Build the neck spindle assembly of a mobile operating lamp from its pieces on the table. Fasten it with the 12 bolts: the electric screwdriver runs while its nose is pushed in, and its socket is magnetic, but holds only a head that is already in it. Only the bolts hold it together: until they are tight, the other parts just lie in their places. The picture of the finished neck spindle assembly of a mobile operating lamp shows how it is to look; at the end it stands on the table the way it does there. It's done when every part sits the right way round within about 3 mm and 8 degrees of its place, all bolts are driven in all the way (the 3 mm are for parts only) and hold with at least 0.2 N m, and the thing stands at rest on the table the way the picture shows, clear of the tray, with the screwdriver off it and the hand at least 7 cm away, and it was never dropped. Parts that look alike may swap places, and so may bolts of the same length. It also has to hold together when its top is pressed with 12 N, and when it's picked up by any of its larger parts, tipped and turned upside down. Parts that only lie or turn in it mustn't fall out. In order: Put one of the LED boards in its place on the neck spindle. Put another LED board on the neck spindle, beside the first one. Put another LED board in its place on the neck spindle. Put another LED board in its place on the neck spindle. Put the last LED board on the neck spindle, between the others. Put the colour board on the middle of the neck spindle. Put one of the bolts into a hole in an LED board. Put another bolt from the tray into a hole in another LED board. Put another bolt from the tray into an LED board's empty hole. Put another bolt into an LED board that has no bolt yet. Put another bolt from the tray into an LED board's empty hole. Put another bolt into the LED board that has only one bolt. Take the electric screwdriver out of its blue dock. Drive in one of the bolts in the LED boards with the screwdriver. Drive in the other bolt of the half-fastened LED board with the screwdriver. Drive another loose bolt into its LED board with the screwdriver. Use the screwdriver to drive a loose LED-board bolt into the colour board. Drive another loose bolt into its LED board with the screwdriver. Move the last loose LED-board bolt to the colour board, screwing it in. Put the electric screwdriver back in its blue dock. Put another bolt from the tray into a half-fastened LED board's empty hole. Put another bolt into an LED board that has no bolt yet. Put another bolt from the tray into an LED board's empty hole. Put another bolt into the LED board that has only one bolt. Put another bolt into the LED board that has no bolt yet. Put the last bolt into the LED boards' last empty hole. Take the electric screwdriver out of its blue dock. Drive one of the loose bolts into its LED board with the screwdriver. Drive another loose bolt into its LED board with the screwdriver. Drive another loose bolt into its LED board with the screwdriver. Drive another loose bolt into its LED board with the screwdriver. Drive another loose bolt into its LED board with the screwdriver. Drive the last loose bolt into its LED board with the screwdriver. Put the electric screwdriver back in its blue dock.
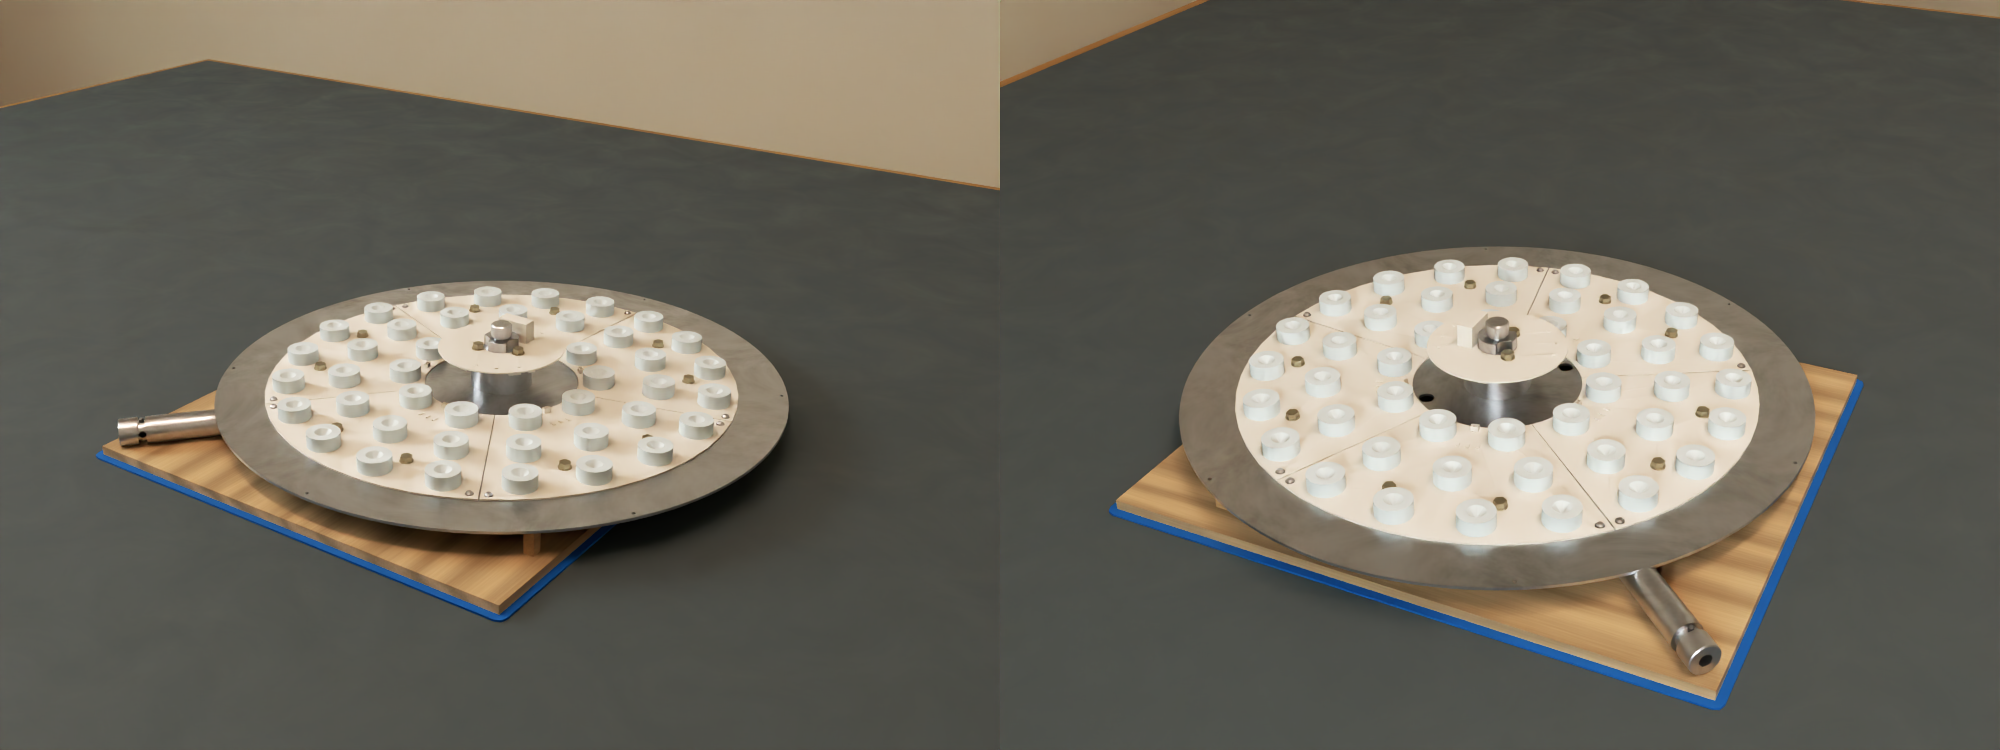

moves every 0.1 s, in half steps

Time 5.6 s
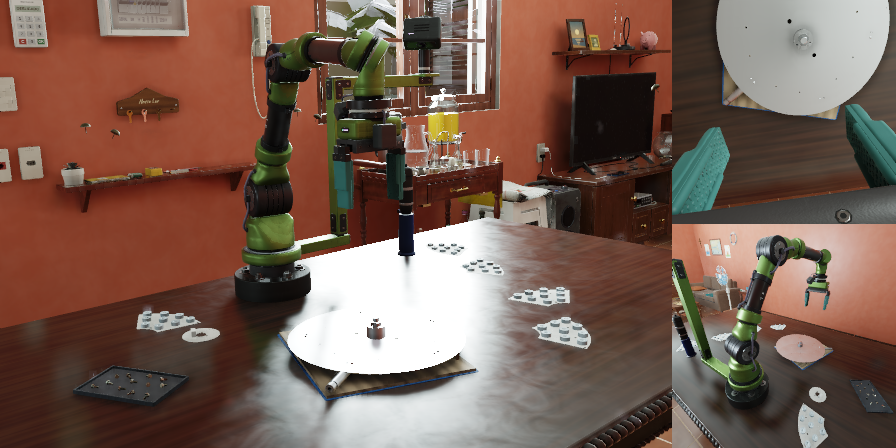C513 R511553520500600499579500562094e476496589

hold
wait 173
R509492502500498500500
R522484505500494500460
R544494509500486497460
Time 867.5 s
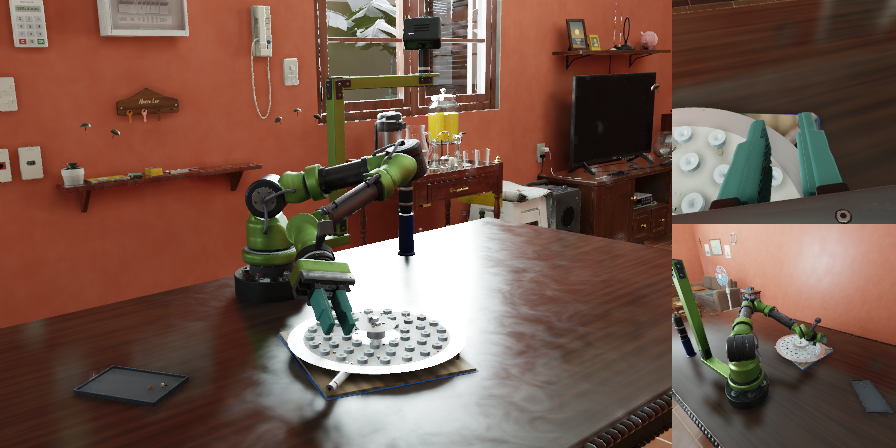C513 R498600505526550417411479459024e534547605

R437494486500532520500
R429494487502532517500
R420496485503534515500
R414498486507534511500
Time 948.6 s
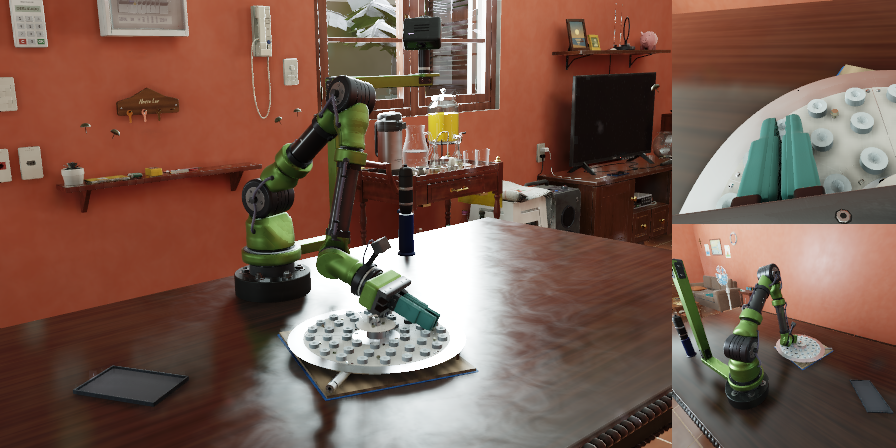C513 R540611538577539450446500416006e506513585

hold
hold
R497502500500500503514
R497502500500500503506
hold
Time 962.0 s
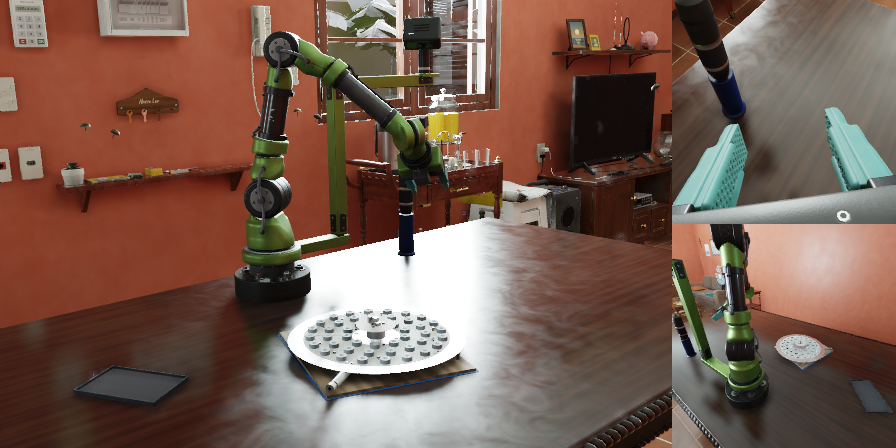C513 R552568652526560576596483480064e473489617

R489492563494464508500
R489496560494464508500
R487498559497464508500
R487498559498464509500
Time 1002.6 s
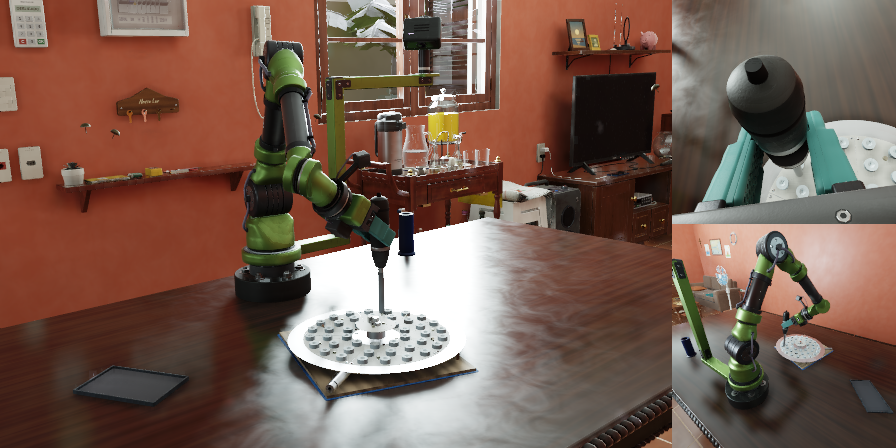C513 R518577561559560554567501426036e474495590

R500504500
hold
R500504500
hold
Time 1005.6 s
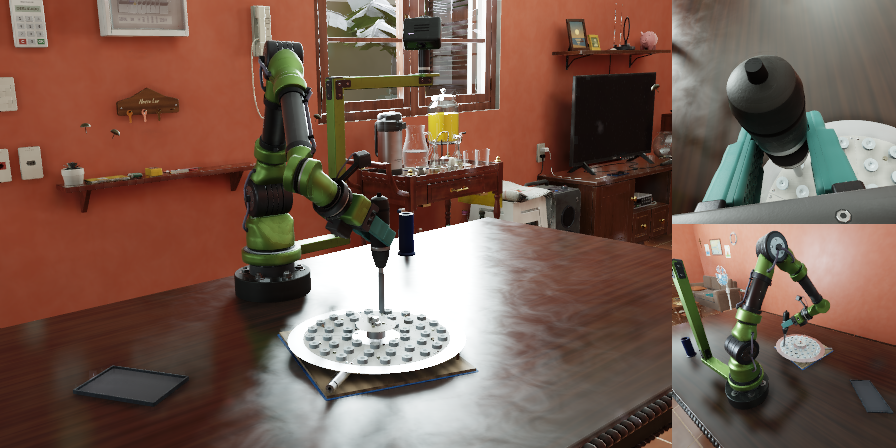C513 R518577561559560554567501426036e474495590

hold
R499502502
hold
R498502499
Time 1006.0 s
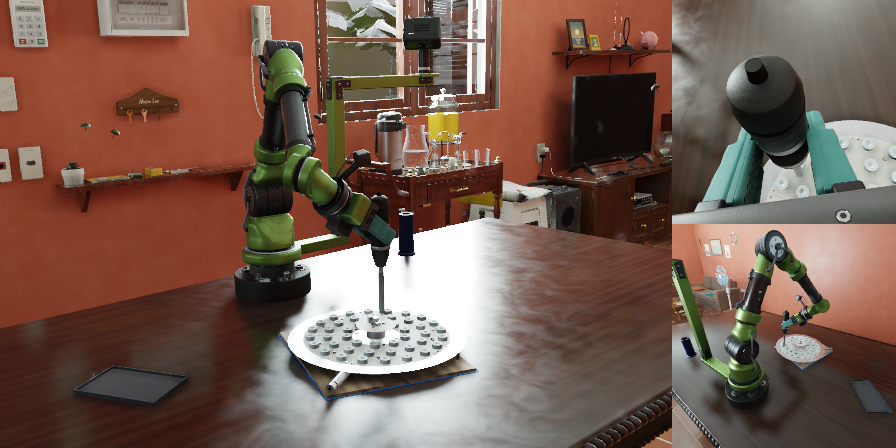C513 R518576561559560554567500426036e474495591

hold
hold
hold
hold
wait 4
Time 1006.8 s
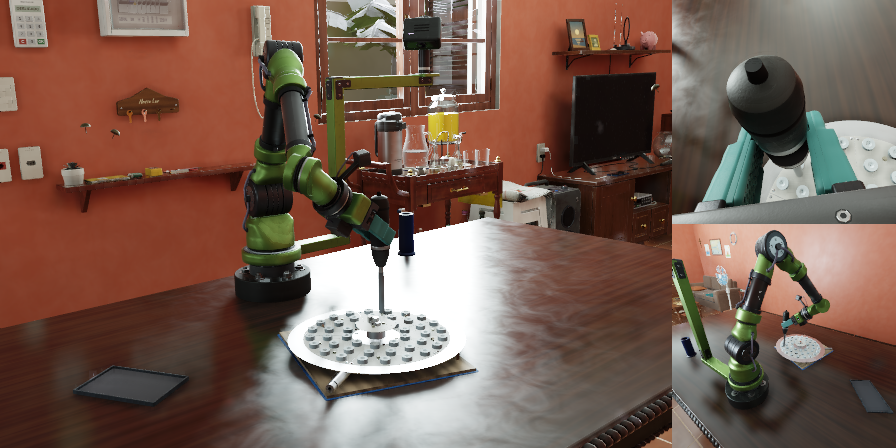C513 R518576561559560554567501426036e474495591

hold
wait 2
R499502502
R500502503
R500502503
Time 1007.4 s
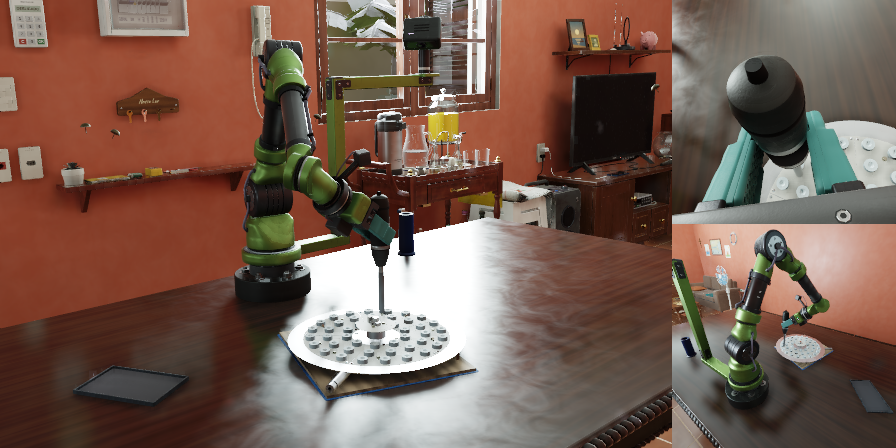C513 R518576561559560554567500426036e473495591

R500500503
R499498502
hold
R500496500
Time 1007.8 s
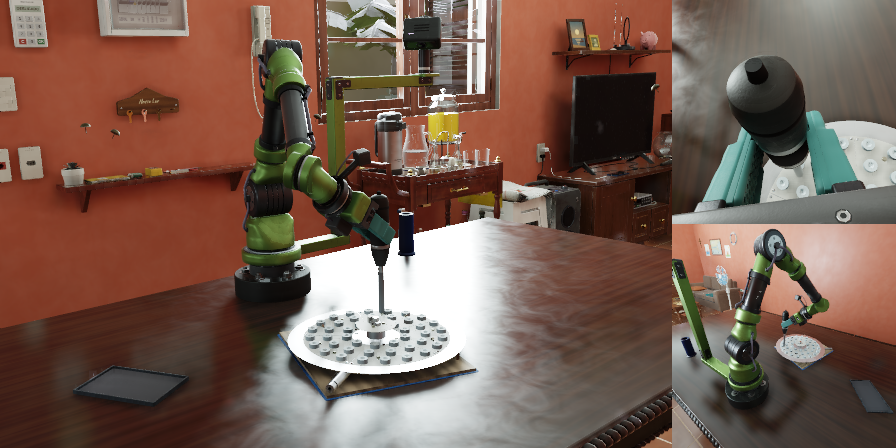C513 R518576561559561553567500426036e473494592

hold
hold
hold
hold
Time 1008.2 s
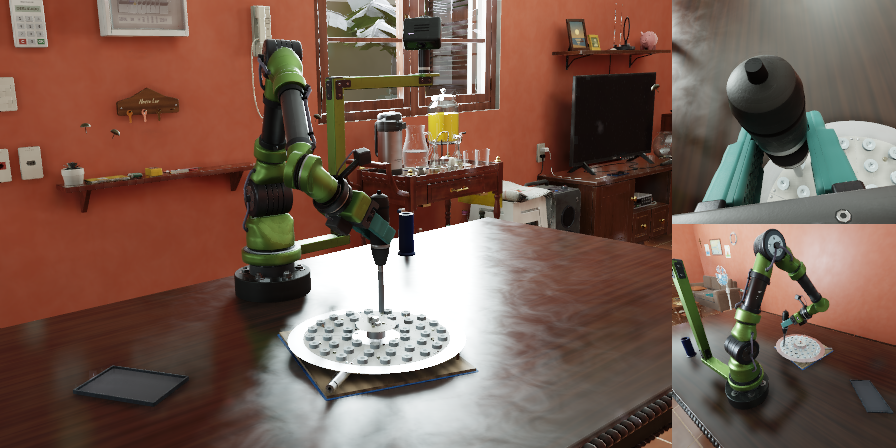C513 R518576561559561553567500426036e473494592

hold
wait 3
R498496499
R498494499
R500492500
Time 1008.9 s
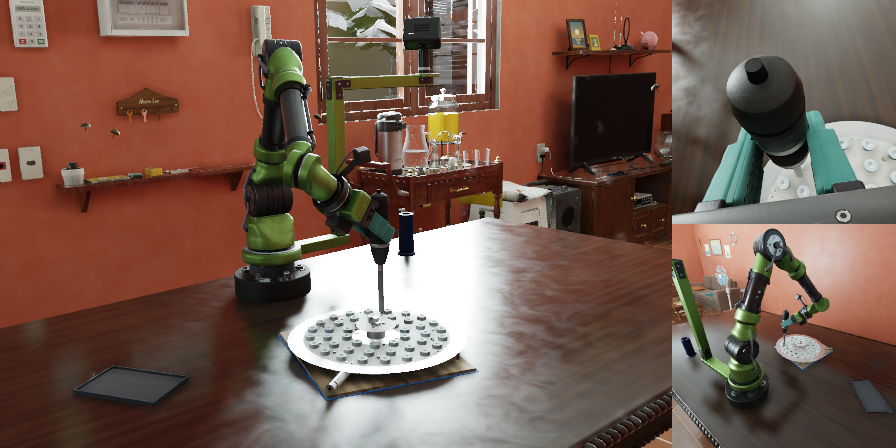C513 R518575561559561553567500426036e473494592

R500490500
R500490500
R502490501
R502484507
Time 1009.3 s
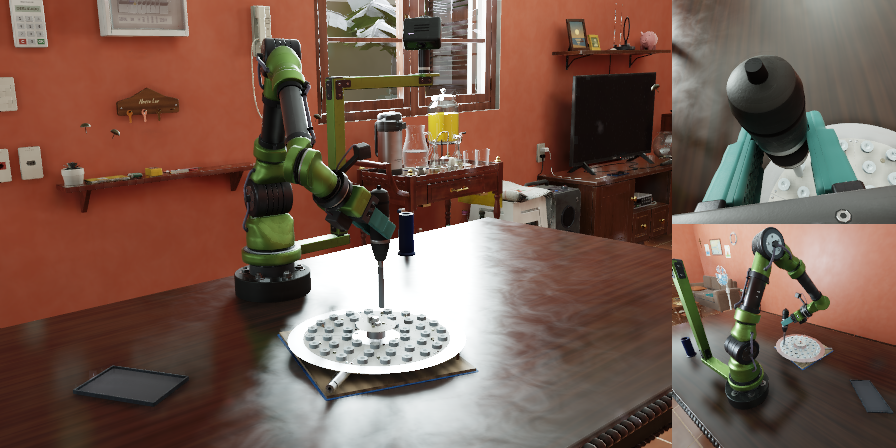C513 R518574561559561553567500426036e473494593

R504482511
R504496514
R504508511
hold
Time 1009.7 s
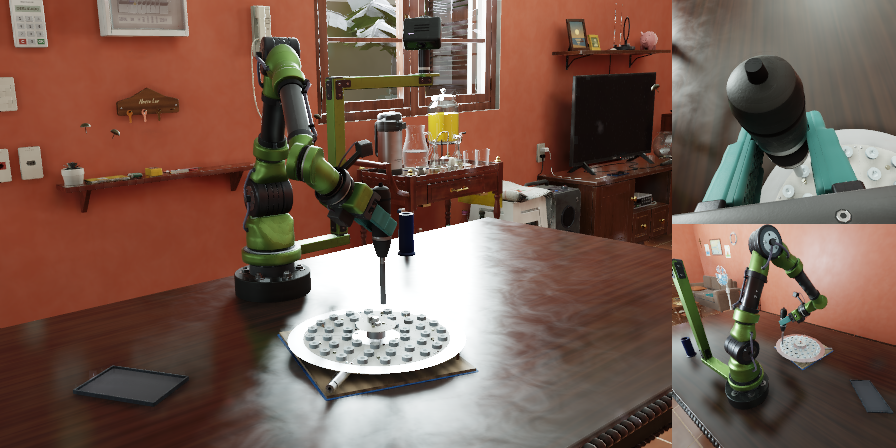C513 R519573564559561553567500426036e472493595

hold
hold
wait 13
R501500496
R504502485
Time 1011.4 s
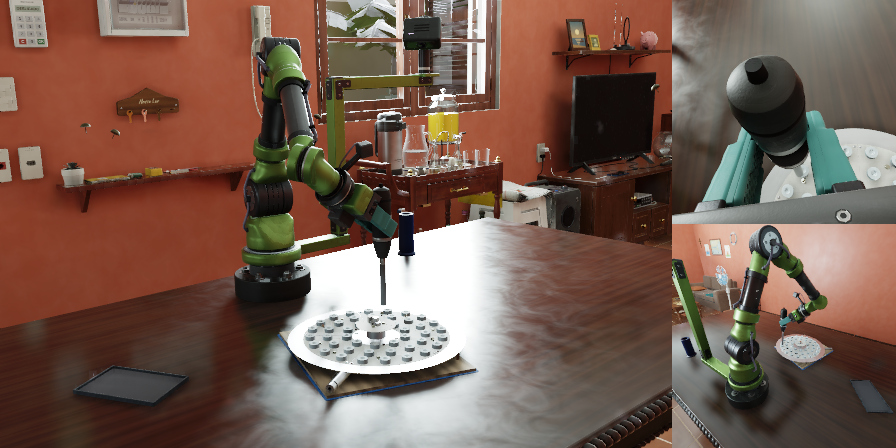C513 R519573563559561553567500426036e472493595

R507504478
R507508478
R505510484
R502510491
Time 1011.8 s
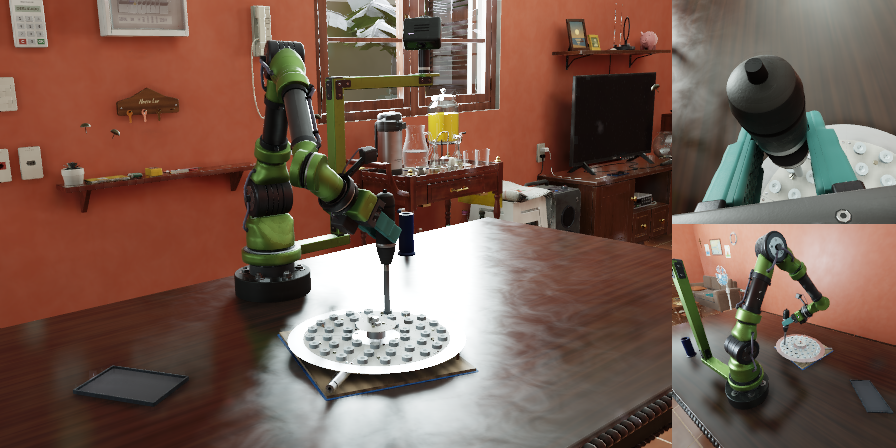C513 R521575559559561554567500426036e474495590

R500508497
R499506502
R499506502
R497504500
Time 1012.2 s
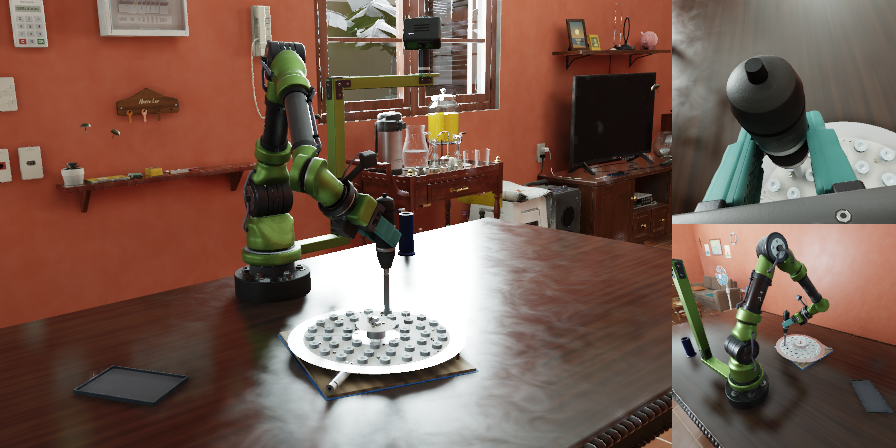C513 R521577559559561553567500426036e475495590

R496500502
hold
R498498503
R498498503
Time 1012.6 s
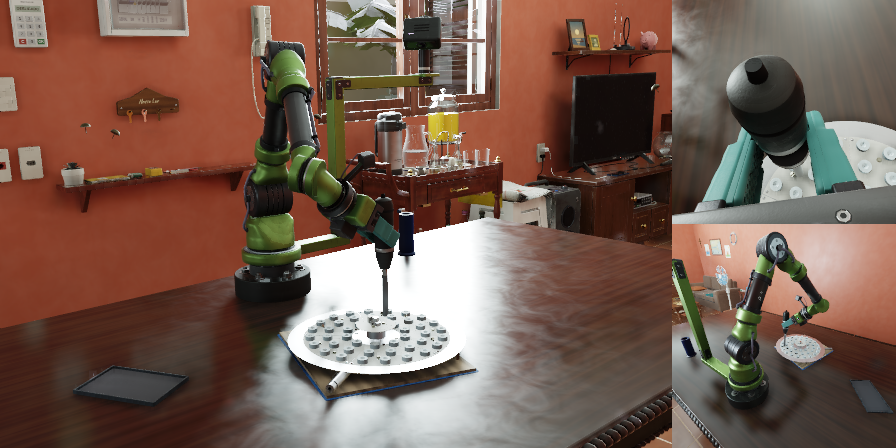C513 R520577560559561553567500426036e475495590

R496498502
hold
R499498502
hold
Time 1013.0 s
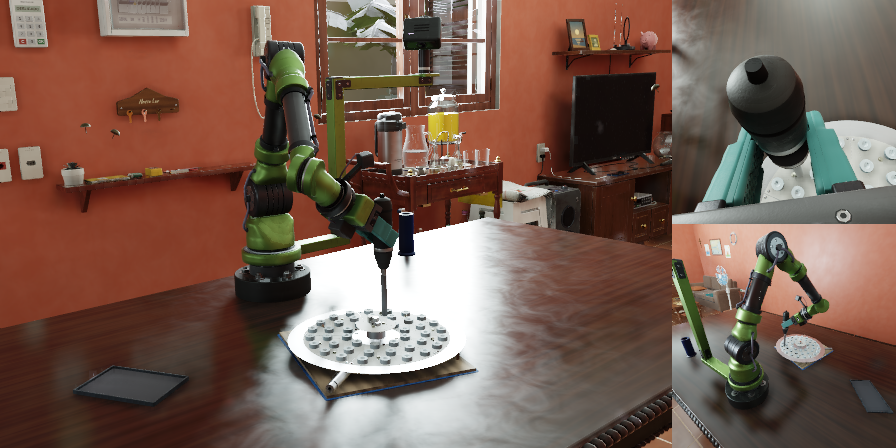C513 R520577560559561553567500426036e474495590

hold
R502498497
R504496495
R502492497
